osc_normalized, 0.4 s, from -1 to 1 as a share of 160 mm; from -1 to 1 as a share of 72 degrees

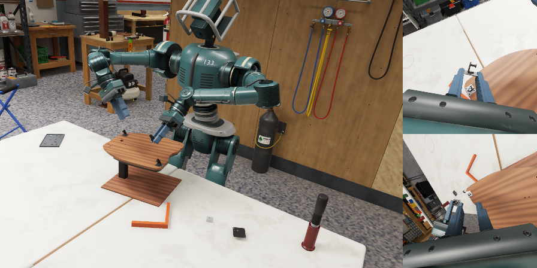R 515 -59 354, 2 61 -79, -16 -78 -60, 26. L 489 75 288, 71 -18 -68, -50 -81 -31, 24. Base. Camera 1336 731 808, -80 -44 -41, -52 85 10

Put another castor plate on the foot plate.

[0.092, 0.099, 0.077, 0.043, 0.108, -0.135, 0.53, 0.201, -0.304, 0.141, 0.116, -0.163, -0.056, 0.77, 0.000, 0.000, 0.000]
